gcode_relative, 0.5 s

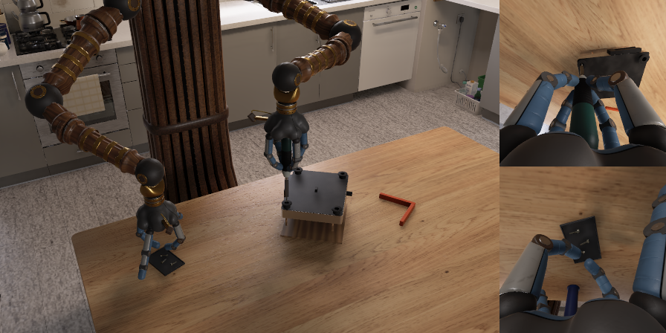R 623 -356 817, -1 0 -100, -67 -75 0, 15, tips 0 -17 163, 144 0 159, 0 18 163, -146 0 158. L 698 51 1046, -1 0 -100, -100 2 1, 25, tips 0 22 178, 23 -1 178, -1 -23 178, -22 0 178. Base. Camera 1850 -609 1832, -78 36 -51, 44 90 -4

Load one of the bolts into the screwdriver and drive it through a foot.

T1 G91 G1 X0.0 Y0.0 Z0.0 A0.0 B0.0 C0.0 S15.6
T2 G91 G1 X0.7 Y0.1 Z-10.1 A0.0 B0.0 C0.0 S10.2
T2 M100 (middle) 1.7 0.0 0.0
